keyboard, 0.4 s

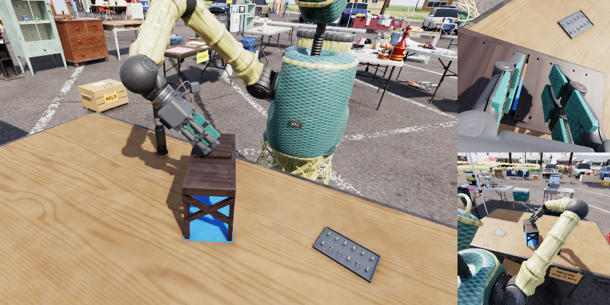R -38 326 582, 70 72 0, 0 0 -100, 35. Base. Camera 564, 3 53 85, 100 -5 0

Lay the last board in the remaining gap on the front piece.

> d13 r4 j27
